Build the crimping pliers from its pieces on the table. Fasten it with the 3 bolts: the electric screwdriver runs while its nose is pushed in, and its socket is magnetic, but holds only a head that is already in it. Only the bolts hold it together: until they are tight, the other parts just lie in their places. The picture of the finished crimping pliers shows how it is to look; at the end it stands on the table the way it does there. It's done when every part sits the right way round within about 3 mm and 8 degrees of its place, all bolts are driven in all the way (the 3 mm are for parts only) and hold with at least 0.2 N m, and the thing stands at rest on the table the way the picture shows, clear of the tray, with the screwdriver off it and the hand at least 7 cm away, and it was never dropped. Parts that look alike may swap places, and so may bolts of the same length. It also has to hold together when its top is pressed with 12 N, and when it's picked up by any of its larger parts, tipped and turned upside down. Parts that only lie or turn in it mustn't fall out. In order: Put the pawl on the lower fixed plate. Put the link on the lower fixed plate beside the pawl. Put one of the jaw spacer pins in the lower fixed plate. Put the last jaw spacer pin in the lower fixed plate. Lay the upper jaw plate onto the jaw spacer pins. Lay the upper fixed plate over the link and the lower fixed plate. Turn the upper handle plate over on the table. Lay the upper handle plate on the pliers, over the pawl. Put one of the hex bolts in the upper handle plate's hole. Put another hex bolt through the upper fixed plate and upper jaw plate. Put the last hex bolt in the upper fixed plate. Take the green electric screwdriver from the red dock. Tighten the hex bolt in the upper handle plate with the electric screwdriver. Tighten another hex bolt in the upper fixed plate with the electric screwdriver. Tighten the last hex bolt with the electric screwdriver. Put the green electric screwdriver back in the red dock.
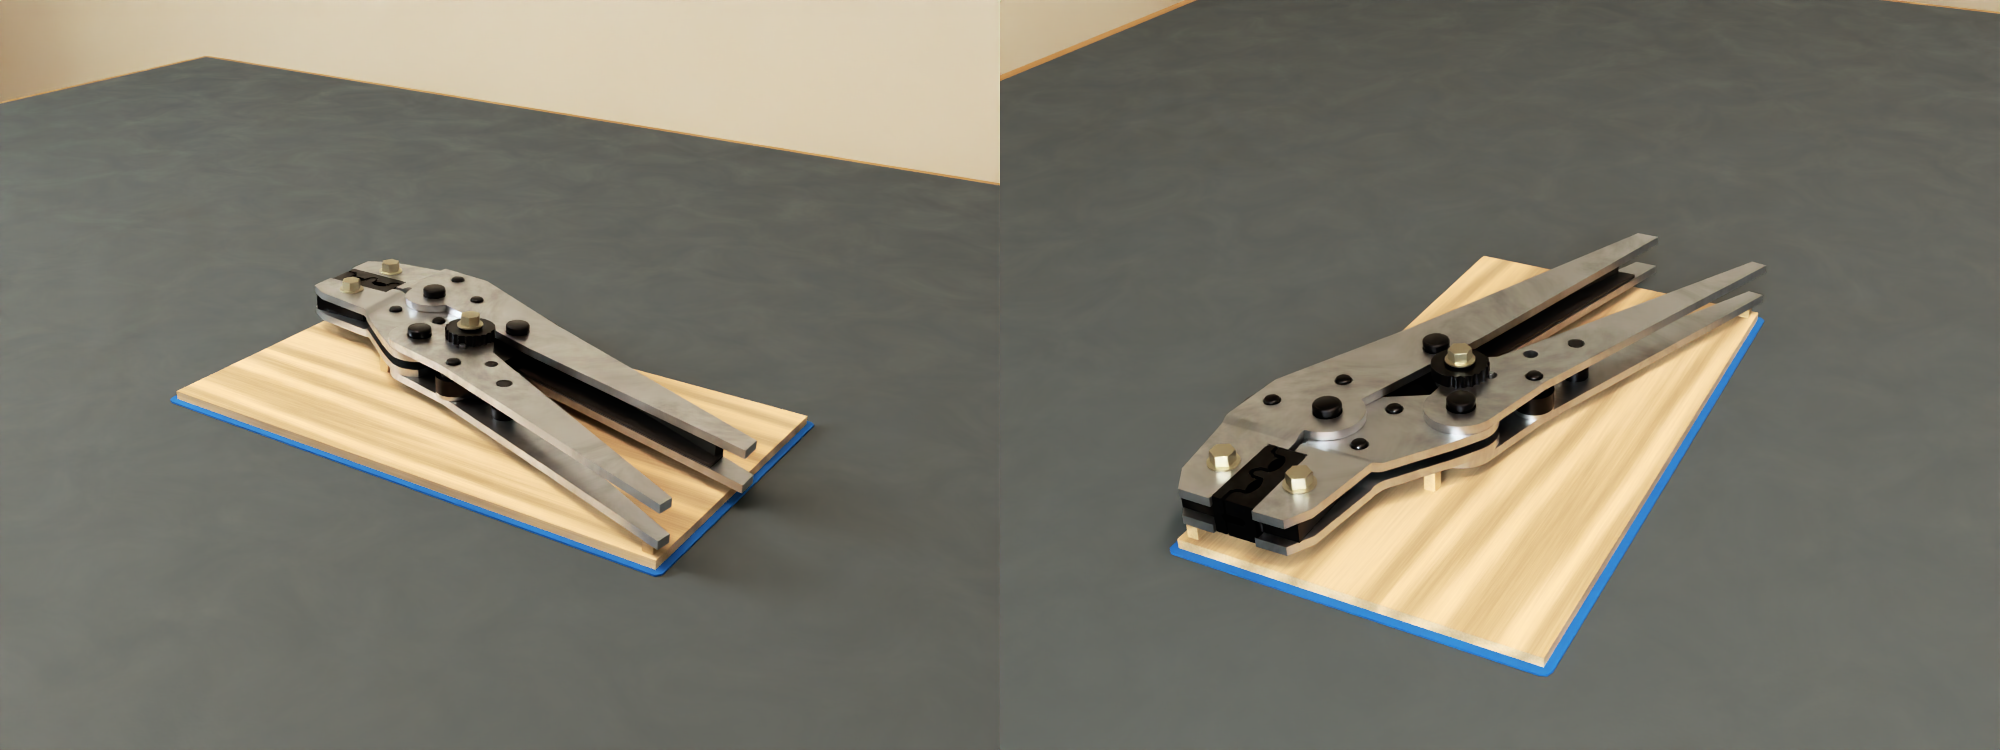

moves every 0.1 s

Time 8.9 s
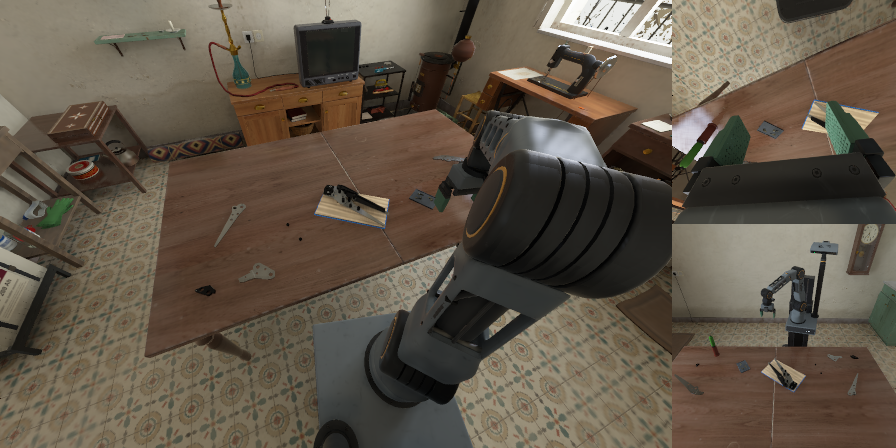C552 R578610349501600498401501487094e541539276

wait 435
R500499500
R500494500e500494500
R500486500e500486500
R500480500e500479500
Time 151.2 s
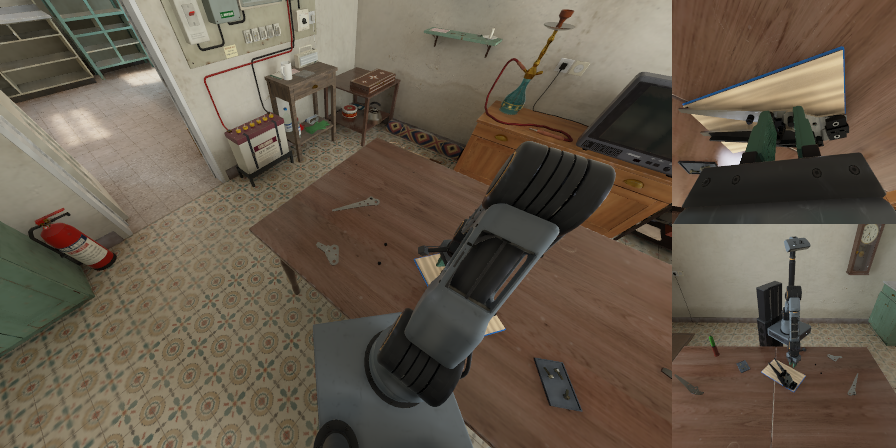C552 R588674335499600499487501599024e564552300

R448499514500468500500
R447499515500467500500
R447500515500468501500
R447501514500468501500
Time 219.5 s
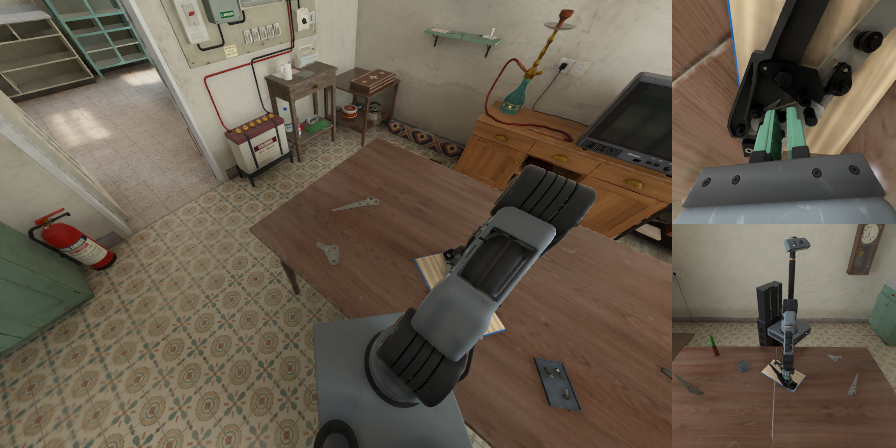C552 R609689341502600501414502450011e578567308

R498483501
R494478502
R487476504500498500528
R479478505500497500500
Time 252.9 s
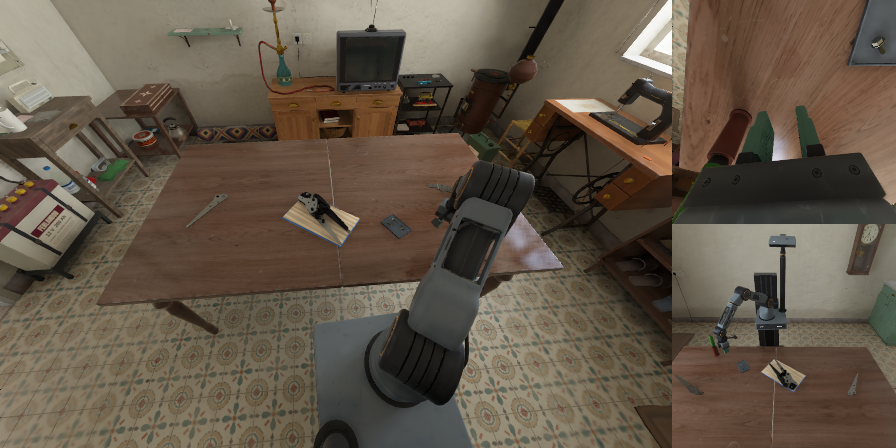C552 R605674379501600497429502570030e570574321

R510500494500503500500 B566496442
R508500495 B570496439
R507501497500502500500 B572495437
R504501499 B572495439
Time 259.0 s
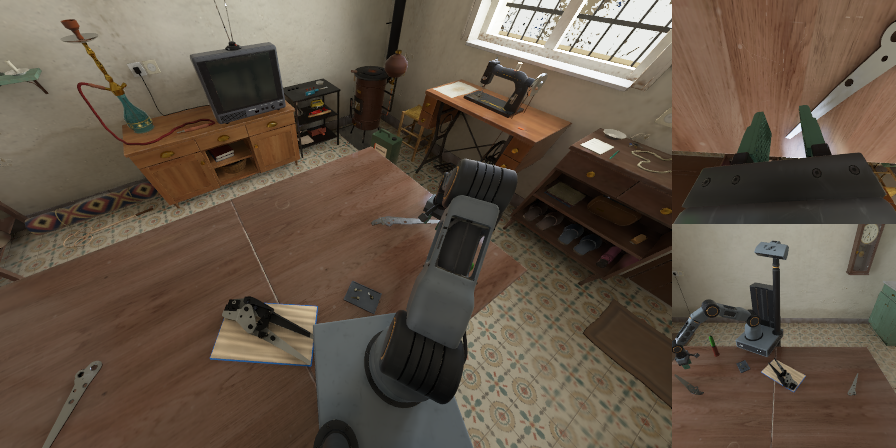C552 R594676386501600497431503572042e565576325

R487513523500525500500
R485515527501530500500
R484516529501532500500
R483515529501532500500
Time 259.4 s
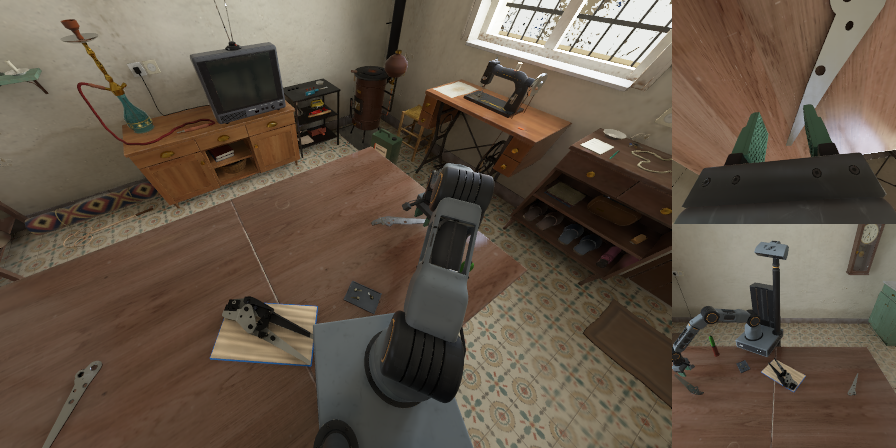C552 R589682396501600498464502593046e562585331

R485513525500528500500
R488511521501523500500
R491509515501516500500
R494506510501511500500
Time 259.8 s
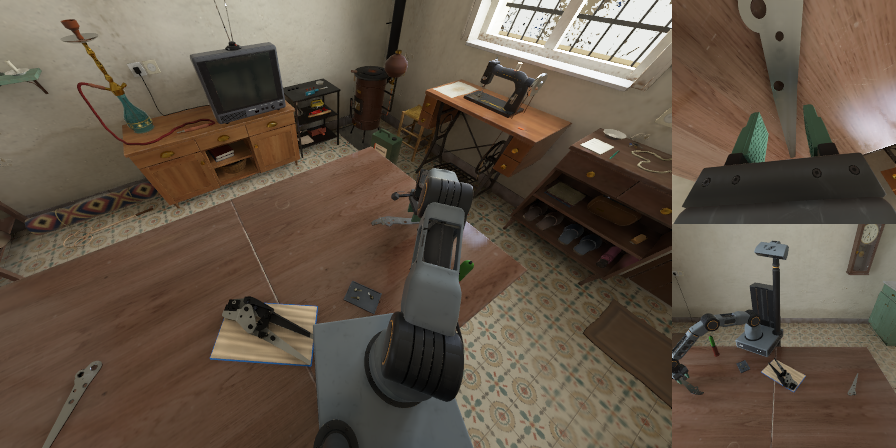C552 R584686404501600498496502600046e560595336

R497503505500506500500
hold
hold
hold
R500500500
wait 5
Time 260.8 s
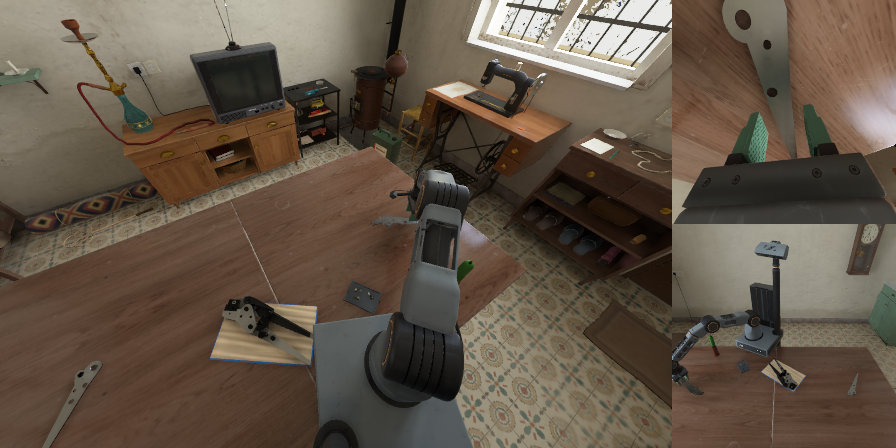C552 R583688406501600498503502600046e559596337

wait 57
R499502500
R499503499
R498506499
R497508498
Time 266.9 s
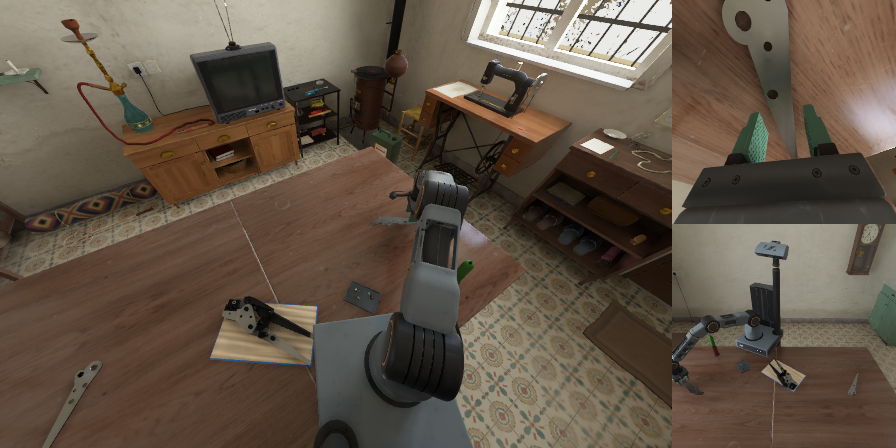C552 R582689406501600498503502600046e559597337

R497511498500501500500
R498512498
R499511499
R499510500
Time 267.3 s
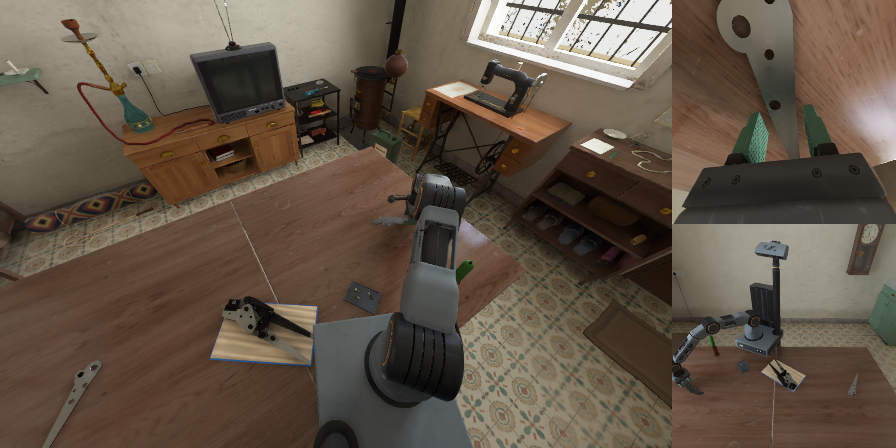C552 R581694405501600498504502600046e559599337

R499509500
R500508500
R500504500
R500503500501500500460
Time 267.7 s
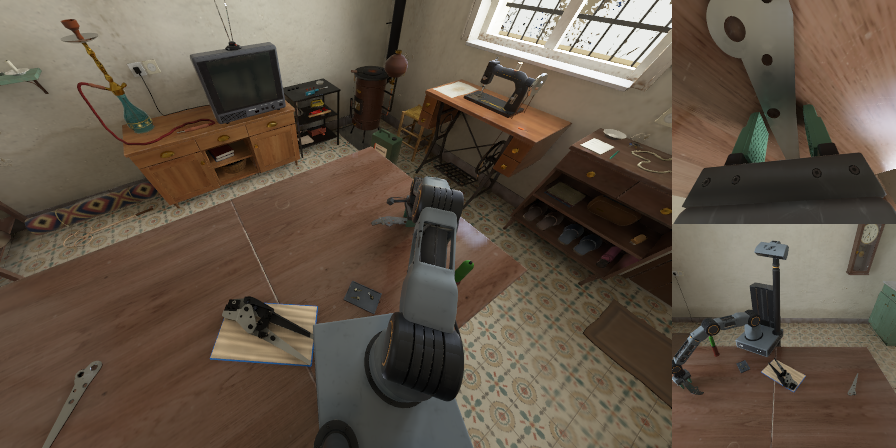C552 R581697405501600498504502600046e559601338

R500502500500500500460
R500502500500500500460
R500502499500500500460
R500502498499500500467
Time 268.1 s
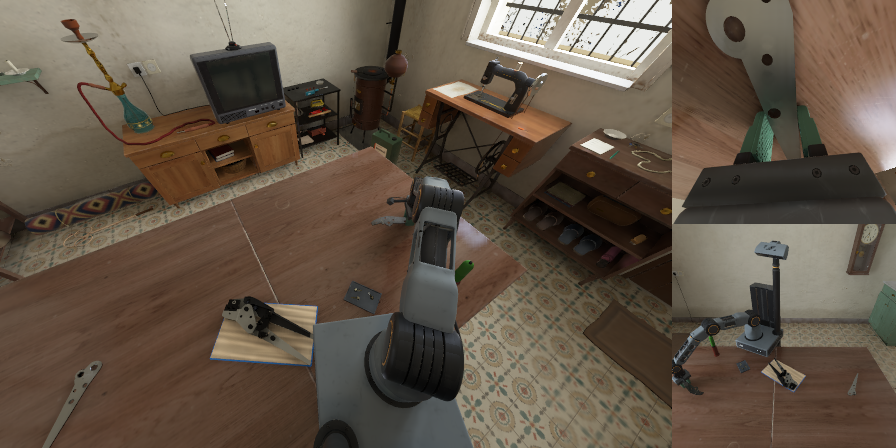C552 R581697406501600500504500600033e559601338

hold
hold
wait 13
R500499499
R500496499
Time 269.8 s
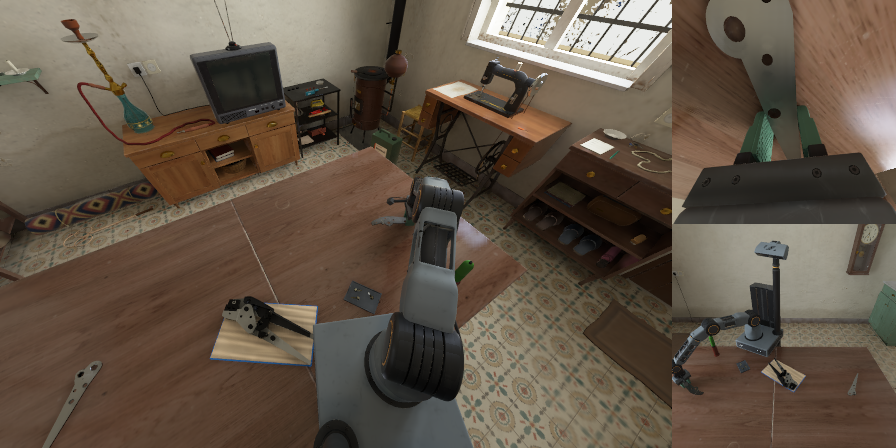C552 R581697405501600499504501600033e559601338

R501490499
R501483499
R501474499501501501500
R501470496500503501500
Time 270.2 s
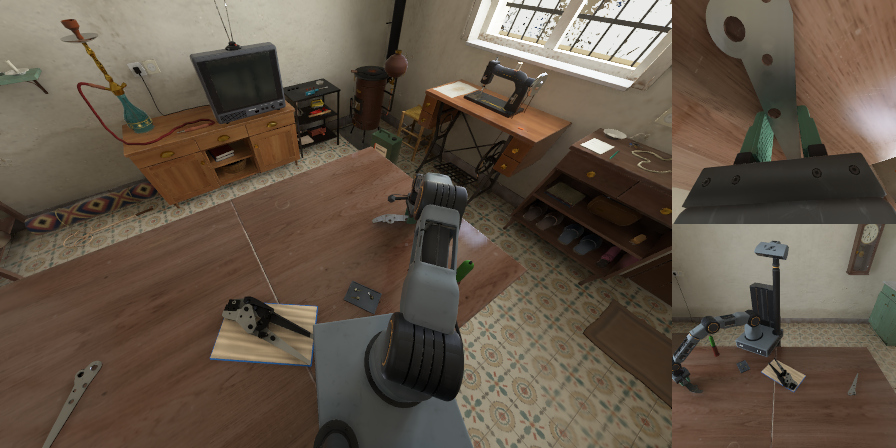C552 R581692405501600498504502600033e559596337

R503468489500505500500
R505470481500508500500
R508474475500511500500
R511479471500513501500
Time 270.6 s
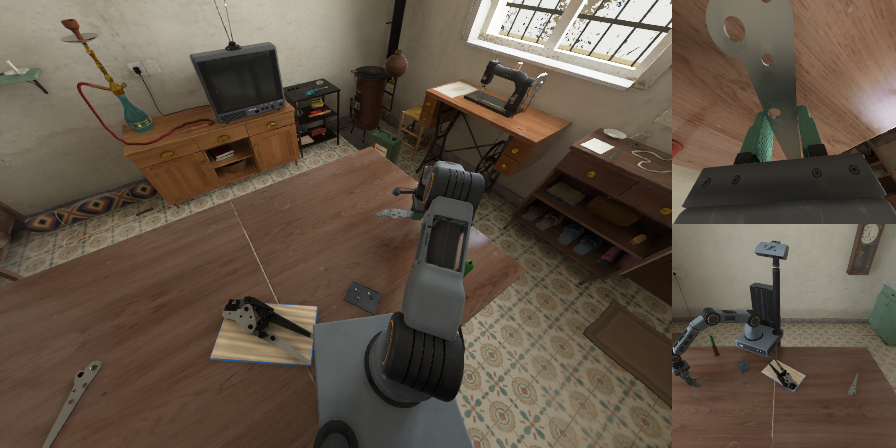C552 R583679398501600499515501599033e559583331

R511486470499513501500
R509491472499512500500
R507496479499509500500
R505497487500506500500
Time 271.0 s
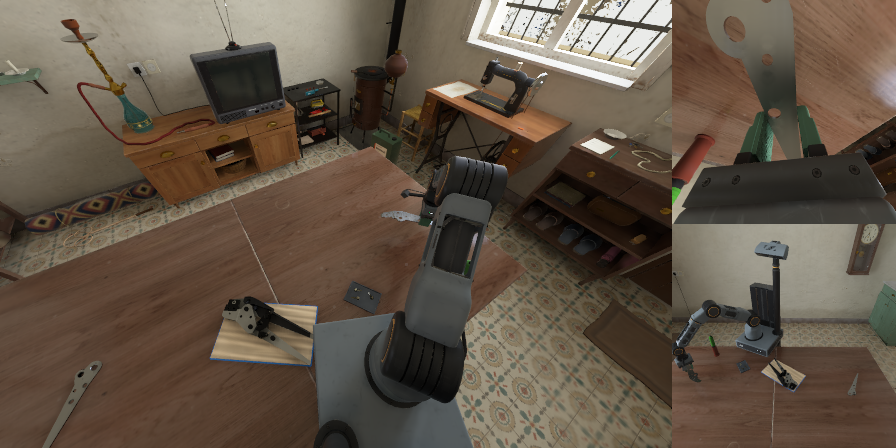C552 R587675387500600499532501595033e561574325

R503498493
hold
hold
hold
hold
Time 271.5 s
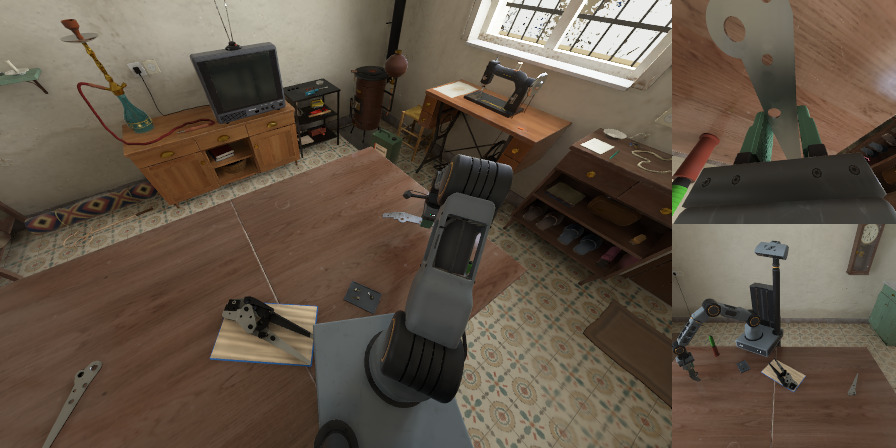C552 R588674385500600499534501594033e561572324

R499499500 B499500502
R496499501 B497500507
R492499503500499501500 B494500516
R487499504500497500500 B492500524
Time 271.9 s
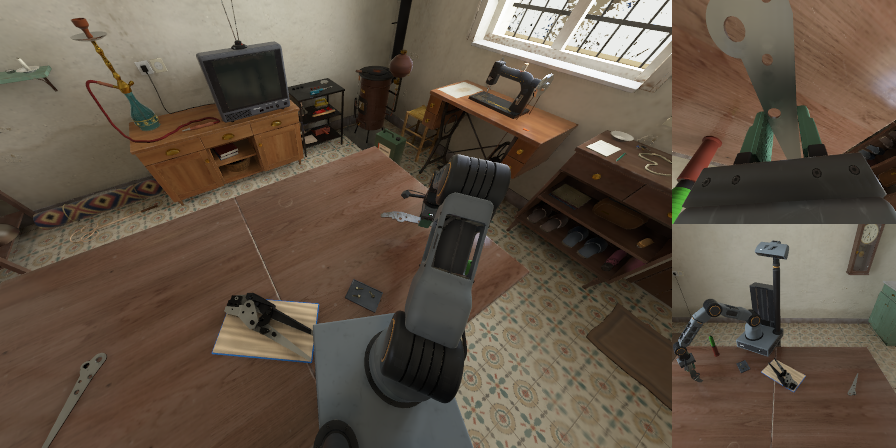C552 R586675386500600498533501594033e561573325

R483499505500496500500 B489500532
R481499506501496500500 B486499539
R482498505501497501500 B483499546
R483498504500497501500 B480499552
